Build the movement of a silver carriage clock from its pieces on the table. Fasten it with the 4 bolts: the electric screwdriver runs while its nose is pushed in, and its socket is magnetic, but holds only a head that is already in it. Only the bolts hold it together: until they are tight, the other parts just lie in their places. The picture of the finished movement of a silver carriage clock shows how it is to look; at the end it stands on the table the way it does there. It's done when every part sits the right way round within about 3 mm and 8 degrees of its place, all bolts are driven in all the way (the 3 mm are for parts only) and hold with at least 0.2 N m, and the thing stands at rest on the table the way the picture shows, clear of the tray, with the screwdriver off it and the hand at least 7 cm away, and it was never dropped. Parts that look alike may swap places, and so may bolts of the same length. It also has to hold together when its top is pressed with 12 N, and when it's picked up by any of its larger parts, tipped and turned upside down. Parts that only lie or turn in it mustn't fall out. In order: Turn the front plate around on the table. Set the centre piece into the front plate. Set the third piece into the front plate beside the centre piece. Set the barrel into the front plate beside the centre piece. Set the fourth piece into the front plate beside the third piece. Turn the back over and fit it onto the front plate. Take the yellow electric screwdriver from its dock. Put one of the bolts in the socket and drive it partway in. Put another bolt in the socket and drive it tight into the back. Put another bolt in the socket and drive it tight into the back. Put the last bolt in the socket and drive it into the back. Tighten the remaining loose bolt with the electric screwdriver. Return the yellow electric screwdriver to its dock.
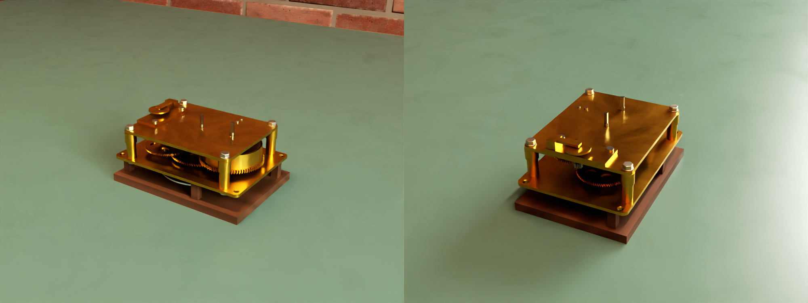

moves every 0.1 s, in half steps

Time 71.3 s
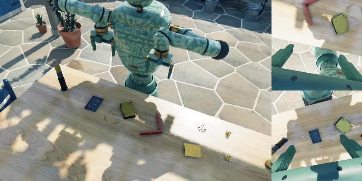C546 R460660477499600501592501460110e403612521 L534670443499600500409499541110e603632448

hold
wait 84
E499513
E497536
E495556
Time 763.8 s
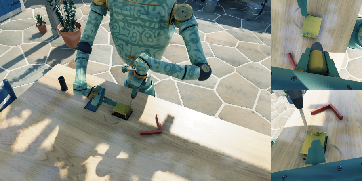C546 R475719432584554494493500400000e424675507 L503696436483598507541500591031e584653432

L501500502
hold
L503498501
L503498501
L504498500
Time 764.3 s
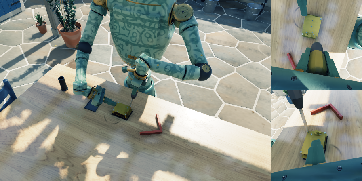C546 R475719432584554494493500400000e424675507 L503697436483598508541500591031e584653432

hold
L499498503499500498500
L495498504498500496500
L493496503498500495500
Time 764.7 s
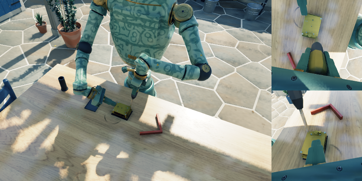C546 R475719432584554494493500400000e424675507 L503697436484598507541500591031e584653432

L493496503497500493500
L492496506497500493500
L492498506497500493500
L492498506497500493500
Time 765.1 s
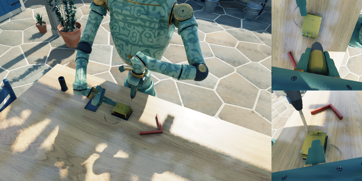C546 R475719432584554494493500400000e424675507 L501697437489599504541500591031e579652430

L492498506497500493500
L492498506497500493500
L494496505499500492500
L494496505499500492500
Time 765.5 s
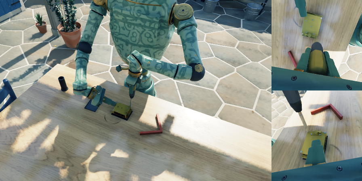C546 R475719432584554494493500400000e424675507 L499697438493600502541500591031e574650428

L492496506497500493500
L492498506497500493500
L495496502
hold
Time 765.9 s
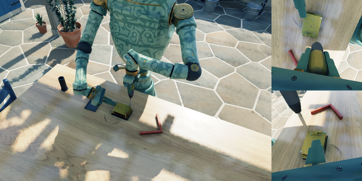C546 R475719432584554494493500400000e424675507 L497697438498600500541500591031e570649427

L501498502
hold
hold
hold
L499498503
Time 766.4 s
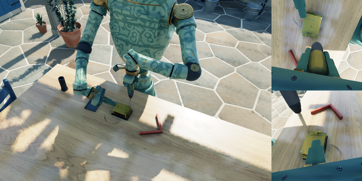C546 R475719432584554494493500400000e424675507 L497697438498600500541500591031e570649427

hold
hold
L501500502
L501502502
